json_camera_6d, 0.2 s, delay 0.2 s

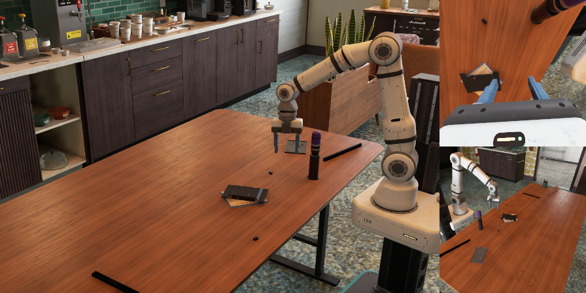R 253 14 1922, 2 96 29, 97 5 -22, 66. Base. Camera 930, 0 -92 -39
{"arm": {"position": [0.253, 0.014, 1.922], "rotation": [0.227, -0.286, 0.931, 0.974, 0.050, -0.222], "gripper": 0.066}, "base": [0.000, 0.000, 0.000]}

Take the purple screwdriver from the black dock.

{"arm": {"position": [0.309, -0.021, 1.945], "rotation": [0.330, -0.634, 0.700, 0.935, 0.115, -0.336], "gripper": 0.066}, "base": [0.000, 0.000, -0.001]}
